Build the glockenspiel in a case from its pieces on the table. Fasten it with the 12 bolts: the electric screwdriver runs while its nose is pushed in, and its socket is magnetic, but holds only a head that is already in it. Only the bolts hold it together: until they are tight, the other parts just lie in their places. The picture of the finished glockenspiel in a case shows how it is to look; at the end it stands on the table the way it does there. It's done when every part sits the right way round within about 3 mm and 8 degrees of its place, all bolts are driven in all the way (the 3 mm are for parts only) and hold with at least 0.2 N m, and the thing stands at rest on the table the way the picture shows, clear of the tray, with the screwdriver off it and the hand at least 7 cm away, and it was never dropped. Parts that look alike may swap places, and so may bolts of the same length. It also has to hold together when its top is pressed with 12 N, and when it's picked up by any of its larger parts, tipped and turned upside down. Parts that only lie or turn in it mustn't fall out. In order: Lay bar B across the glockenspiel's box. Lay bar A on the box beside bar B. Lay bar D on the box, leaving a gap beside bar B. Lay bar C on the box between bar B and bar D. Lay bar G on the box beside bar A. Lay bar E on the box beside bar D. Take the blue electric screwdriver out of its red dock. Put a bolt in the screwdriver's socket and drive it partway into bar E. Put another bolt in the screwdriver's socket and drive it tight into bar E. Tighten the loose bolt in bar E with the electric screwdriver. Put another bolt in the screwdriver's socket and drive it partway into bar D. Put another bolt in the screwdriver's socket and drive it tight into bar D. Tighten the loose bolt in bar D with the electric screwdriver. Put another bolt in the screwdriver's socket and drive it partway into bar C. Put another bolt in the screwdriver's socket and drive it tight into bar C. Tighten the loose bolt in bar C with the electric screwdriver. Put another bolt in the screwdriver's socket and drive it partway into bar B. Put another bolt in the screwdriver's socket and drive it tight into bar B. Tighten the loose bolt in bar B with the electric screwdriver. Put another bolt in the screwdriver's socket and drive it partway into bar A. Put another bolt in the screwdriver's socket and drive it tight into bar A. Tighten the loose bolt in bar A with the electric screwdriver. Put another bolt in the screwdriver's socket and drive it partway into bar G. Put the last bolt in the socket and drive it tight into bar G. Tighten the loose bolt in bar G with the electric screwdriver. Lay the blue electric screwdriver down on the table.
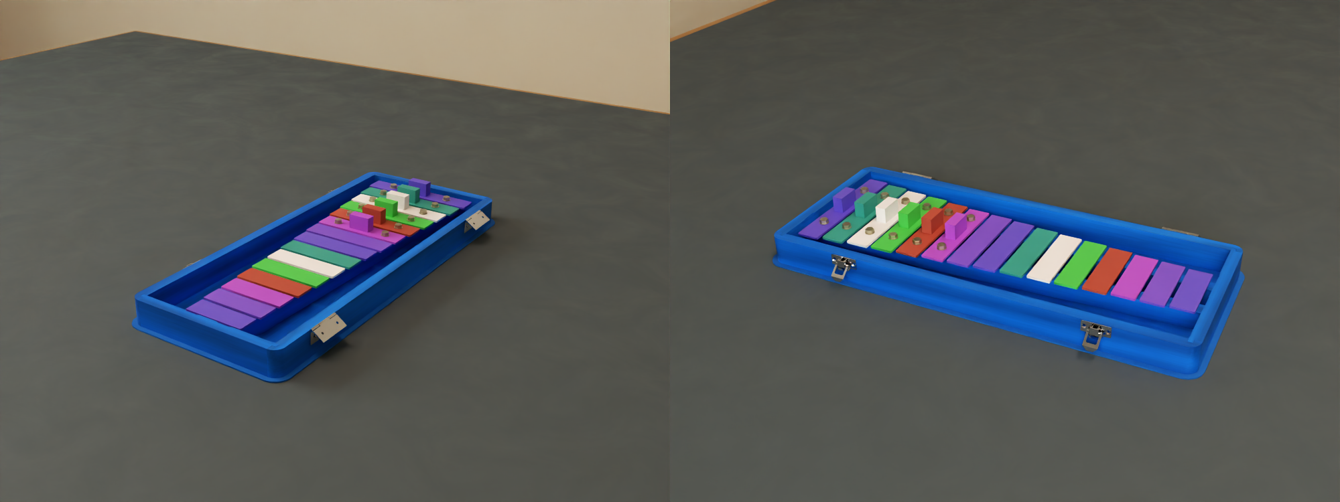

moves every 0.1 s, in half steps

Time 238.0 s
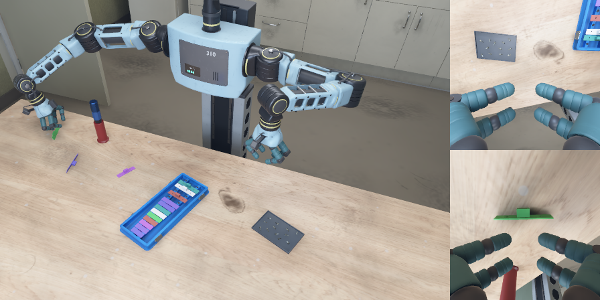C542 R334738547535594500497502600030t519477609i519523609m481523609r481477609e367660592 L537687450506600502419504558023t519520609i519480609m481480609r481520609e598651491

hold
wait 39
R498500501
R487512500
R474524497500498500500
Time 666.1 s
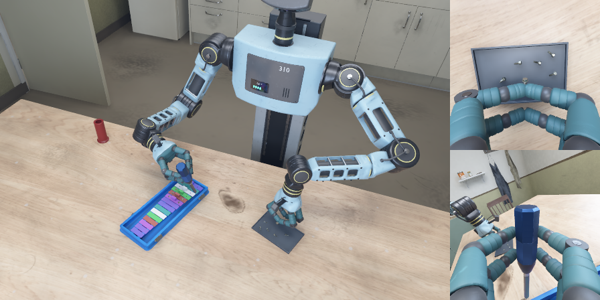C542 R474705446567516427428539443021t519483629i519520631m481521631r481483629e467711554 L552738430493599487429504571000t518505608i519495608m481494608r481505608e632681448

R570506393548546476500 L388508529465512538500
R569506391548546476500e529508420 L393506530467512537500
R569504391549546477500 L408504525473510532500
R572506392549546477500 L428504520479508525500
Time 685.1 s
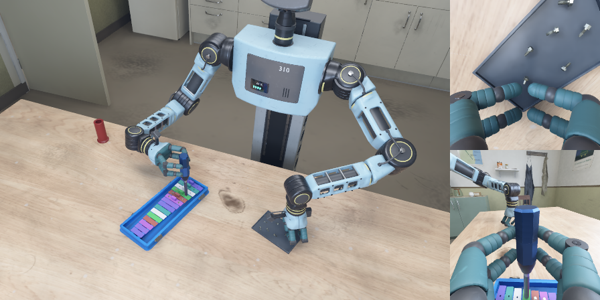C542 R470712460584505445445503416021t519483629i519520631m481521631r481483629e464710557 L561743419515599498488503599006t518511609i519489609m481489609r481511609e627676443

hold
hold
R501500502
R503502501
R503504501
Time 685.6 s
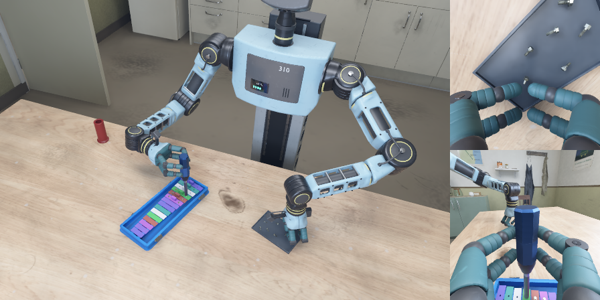C542 R470712460584505445445503416021t519483629i519520631m481521631r481483629e464710557 L561743419515599498488503599006t518511609i519489609m481489609r481511609e627676443

R501504502
R501504502
hold
R501504502
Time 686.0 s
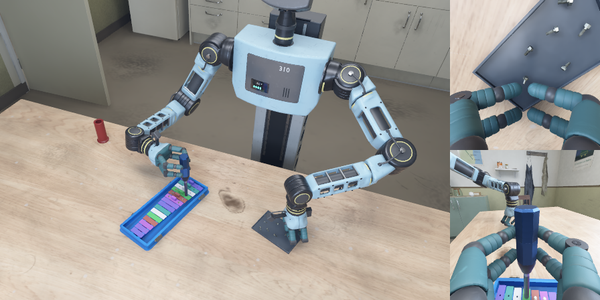C542 R470712460584505445445503416021t519483629i519520631m481521631r481483629e464710556 L561743419515599498488503599006t518511609i519489609m481489609r481511609e627676443

R501506502
R501508502
hold
R501506502
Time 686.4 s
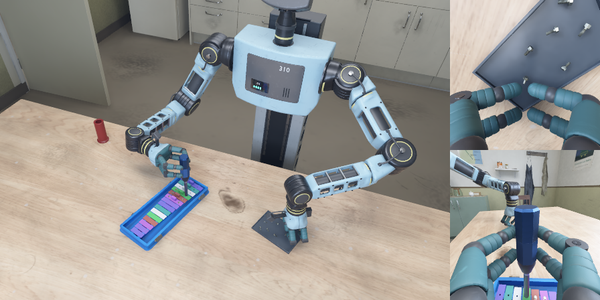C542 R470713460584505445445502416021t519483629i519520631m481521631r481483629e464710556 L561743419515599498488503599006t518511609i519489609m481489609r481511609e627676443

R501506502
R501506502
R501506502
hold
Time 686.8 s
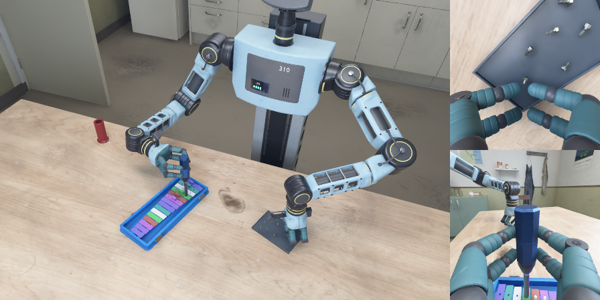C542 R470713460584505445445502416021t519483629i519520631m481520631r481483629e464710556 L561743419515599498488503599006t518511609i519489609m481489609r481511609e627676443

hold
hold
R500506500
hold
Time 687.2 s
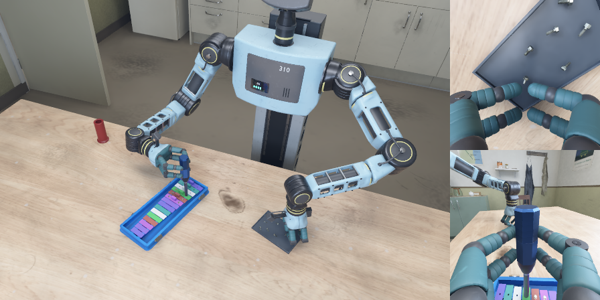C542 R470713460584505445445502416021t519483629i519520631m481520631r481483629e464710556 L561743419515599498488503599006t518511609i519489609m481489609r481511609e627676443

R501506502
hold
R501506502
hold
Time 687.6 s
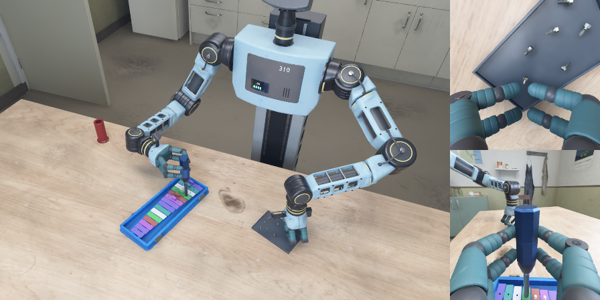C542 R470714460584505445445502416021t519483629i519520631m481520631r481483629e464710556 L561743419515599498488503599006t518511609i519489609m481489609r481511609e627676443

hold
R501506502
hold
R501508502
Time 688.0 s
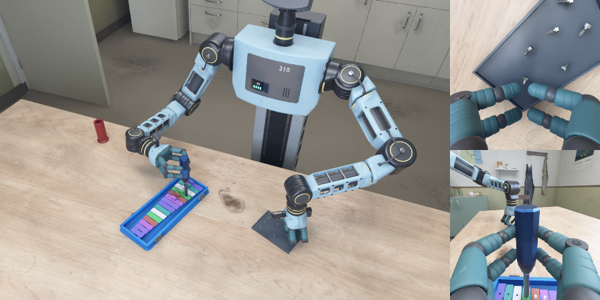C542 R470714460584505445445502416021t519483629i519520631m481520631r481483629e464710556 L561743419515599498488503599006t518511609i519489609m481489609r481511609e627676443

hold
hold
hold
hold
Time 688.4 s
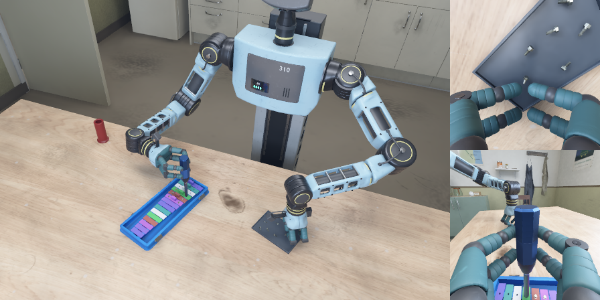C542 R470714460584505445445502416021t519483629i519520631m481520631r481483629e464710556 L561743419515599498488503599006t518511609i519489609m481489609r481511609e627676443

R500508500
hold
hold
R501508502
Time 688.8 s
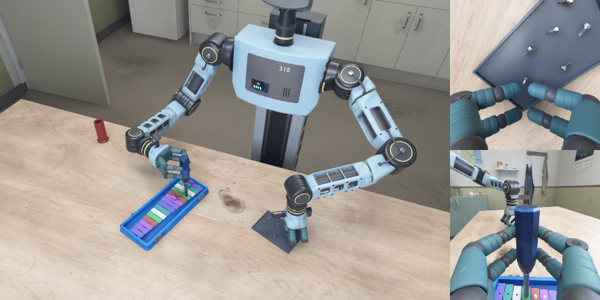C542 R470714460584505445445502416021t519483629i519520631m481520631r481483629e464710556 L561743419515599498488503599006t518511609i519489609m481489609r481511609e627676443

hold
hold
hold
hold
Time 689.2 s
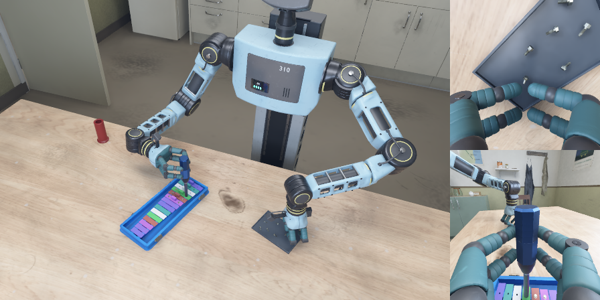C542 R470714460584505445445502416021t519483629i519520631m481520631r481483629e464710556 L561743419515599498488503599006t518511609i519489609m481489609r481511609e627676443

hold
hold
hold
hold
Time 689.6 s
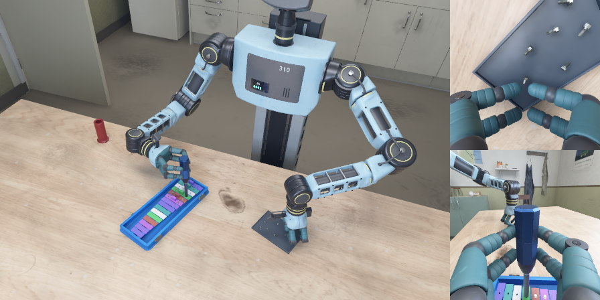C542 R470714460584505445445502416021t519483628i519520631m481521631r481483629e464710556 L561743419515599498488503599006t518511609i519489609m481489609r481511609e627676443

hold
Ri500461476
hold
hold
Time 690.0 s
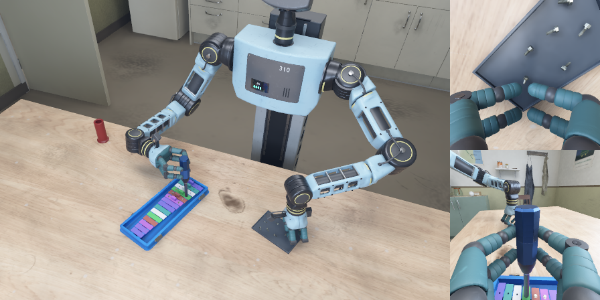C542 R470714460584505446445502416021t519483628i519520631m481521631r481483629e464710556 L561743419515599498488503599006t518511609i519489609m481489609r481511609e627676443

Re510504493
hold
hold
hold
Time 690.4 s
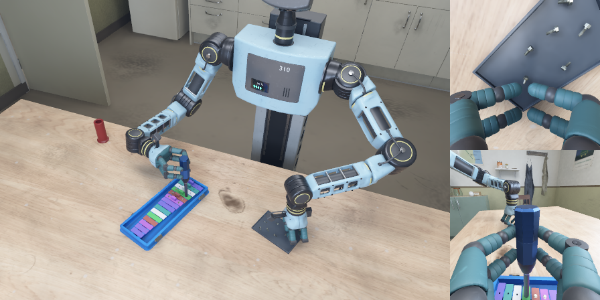C542 R470714460584505445445502416021t519483628i519520631m481521631r481483629e465711556 L561743419515599498488503599006t518511609i519489609m481489609r481511609e627676443

hold
hold
hold
hold
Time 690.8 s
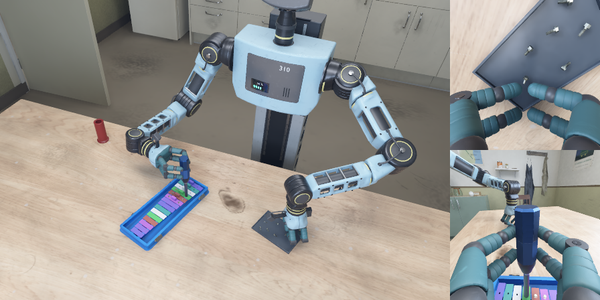C542 R470714460584505445445502416021t519483628i519520631m481521631r481483629e466711555 L561743419515599498488503599006t518511609i519489609m481489609r481511609e627676443

hold
hold
hold
hold
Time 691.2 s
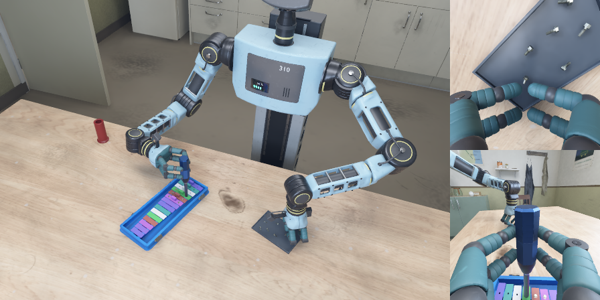C542 R470714460584505445445502416021t519483628i519520631m481521631r481483629e466711555 L561743419515599498488503599006t518511609i519489609m481489609r481511609e627676443

hold
R501502502
R501494502
R497484503
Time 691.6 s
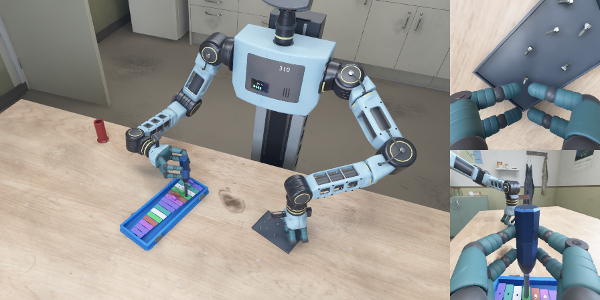C542 R470714460584505445445503416021t519483628i519520631m481521631r481483629e466711556 L561743419515599498488503599006t518511609i519489609m481489609r481511609e627676443

R489472509
R474468521
R456468538
R448482544
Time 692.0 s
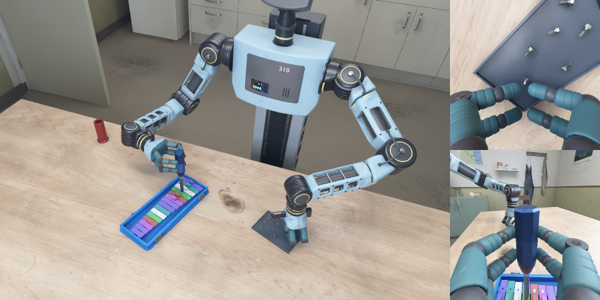C542 R465709464584505445445503416021t519483629i519520631m481521631r481483629e463710557 L561743419515599498488503599006t518511609i519489609m481489609r481511609e627676443

R458500537
R472512521
hold
hold
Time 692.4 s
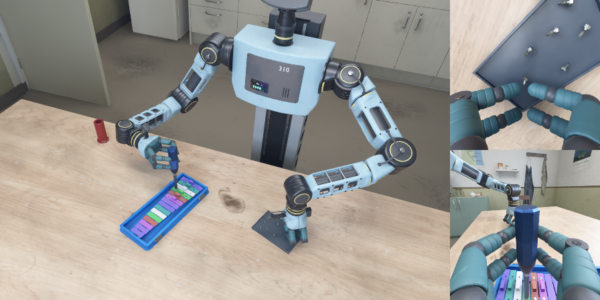C542 R460711467584505445445503416021t519483629i519520631m481521631r481483629e462708559 L561743419515599498488503599006t518511609i519489609m481489609r481511609e627676443

hold
R502498504
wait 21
R501500502
hold
R501502502
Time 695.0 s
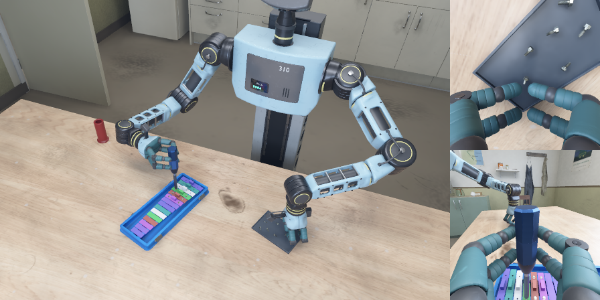C542 R460711468584505445445503416021t519483629i519520631m481521631r481483629e462708559 L561743419515599498488503599006t518511609i519489609m481489609r481511609e627676443

R503504501
R503506501
hold
R502504504
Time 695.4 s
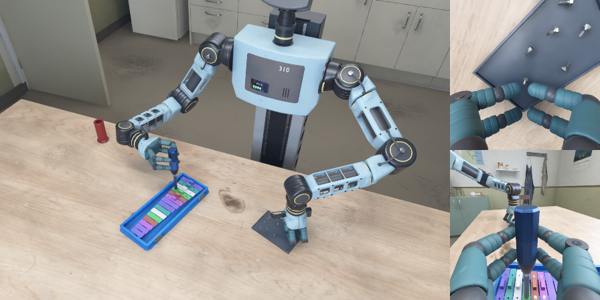C542 R460712468584505445445503416021t519483629i519520631m481521631r481483629e462708559 L561743419515599498488503599006t518511609i519489609m481489609r481511609e627676443

R502504504
R501506502
R501508502
R501508502
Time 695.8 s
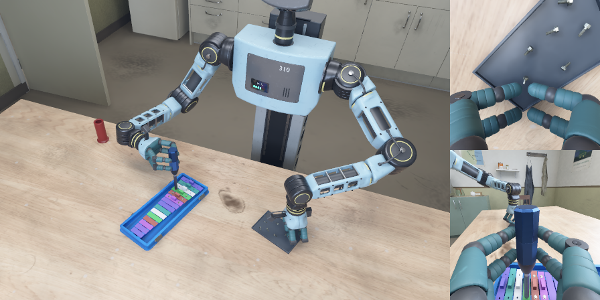C542 R460712468584505445445502416021t519483629i519520631m481521631r481483629e462708559 L561743419515599498488503599006t518511609i519489609m481489609r481511609e627676443

R501508502
R501508502
R501508502
hold
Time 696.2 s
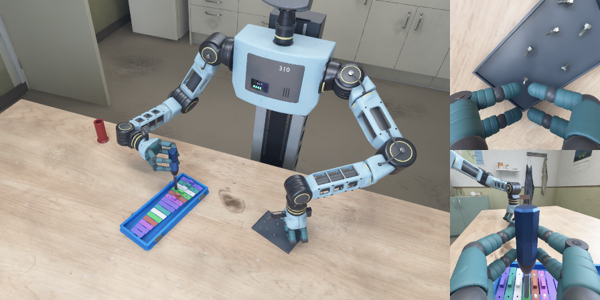C542 R460713468584505445445502416021t519483629i519520631m481521631r481483629e462709559 L561743419515599498488503599006t518511609i519489609m481489609r481511609e627676443

R503506501
hold
R500508500
hold
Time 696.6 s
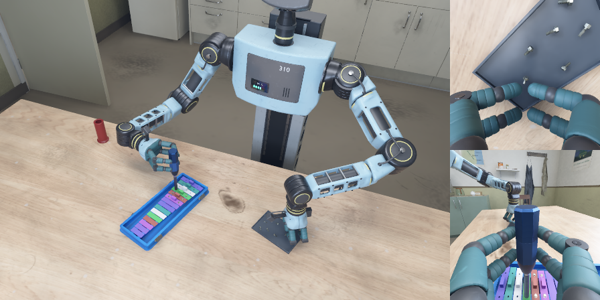C542 R460714468584505445445502416021t519483629i519520631m481521631r481483629e462709558 L561743419515599498488503599006t518511609i519489609m481489609r481511609e627676443

R501508502
hold
R501508502
hold
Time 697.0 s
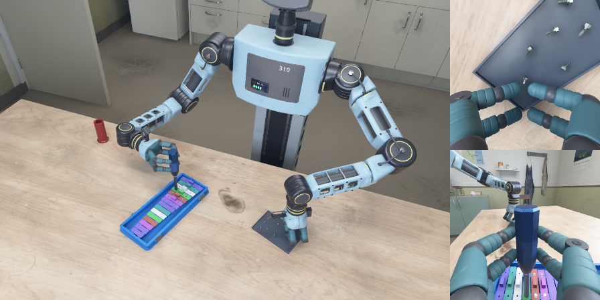C542 R460714468584505445445502416021t519483629i519520631m481521631r481483629e462709558 L561743419515599498488503599006t518511609i519489609m481489609r481511609e627676443

R500508500
hold
R501510502
hold
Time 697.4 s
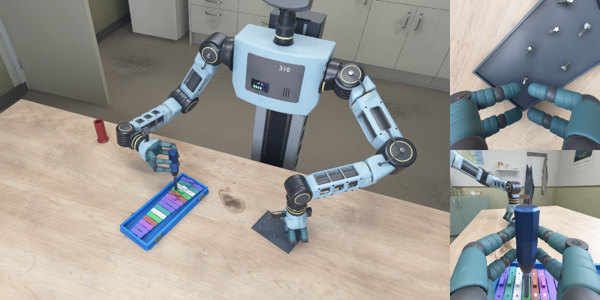C542 R460714468584505445445502416021t519483629i519520631m481520631r481483629e462709558 L561743419515599498488503599006t518511609i519489609m481489609r481511609e627676443

hold
hold
hold
hold
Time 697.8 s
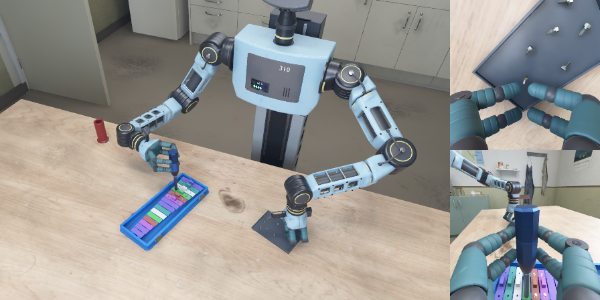C542 R460714468584505445445502416021t519483629i519520631m481521631r481483629e462709558 L561743419515599498488503599006t518511609i519489609m481489609r481511609e627676443

hold
hold
hold
hold
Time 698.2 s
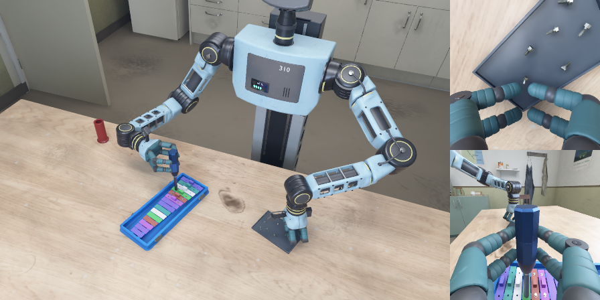C542 R460714468584505445445502416021t519483628i519520631m481521631r481483629e462709558 L561743419515599498488503599006t518511609i519489609m481489609r481511609e627676443

hold
hold
hold
hold
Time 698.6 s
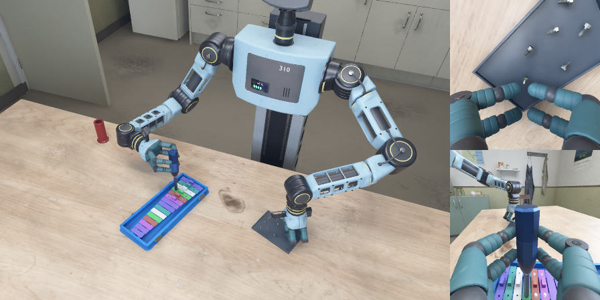C542 R460714468584505446445502416021t519483628i519520631m481521631r481483629e462709558 L561743419515599498488503599006t518511609i519489609m481489609r481511609e627676443

hold
hold
hold
Re509508491
hold
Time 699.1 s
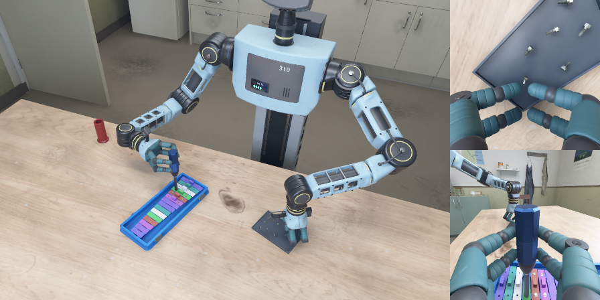C542 R460714468584505445445502416021t519483628i519520631m481521631r481483629e463709558 L561743419515599498488503599006t518511609i519489609m481489609r481511609e627676443

hold
hold
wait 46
R501504502 L500502500500502500500
R501496502 L500510500500508500500
